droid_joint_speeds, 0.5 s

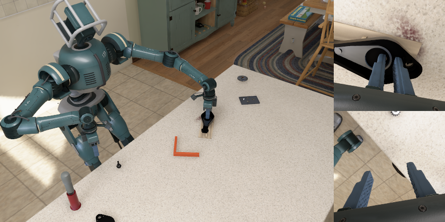R joints 77 72 -83 128 -96 88 -4, 350 -281 132, 1 1 -100, 87 -50 0, 57. L joints 74 34 -80 48 -101 82 -141, 601 337 46, 0 0 -100, -43 90 0, 14. Torso joints 357. Base. Camera 1326 -934 1199, -50 62 -61, 80 60 -4

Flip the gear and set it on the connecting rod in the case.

[0.00, 0.00, 0.00, 0.00, 0.00, 0.00, 0.00, 0.49, 0.15, 0.08, 0.02, 0.15, 0.03, 0.18, 0.07, 0.87, 0.000, 0.000, 0.000, 0.000]
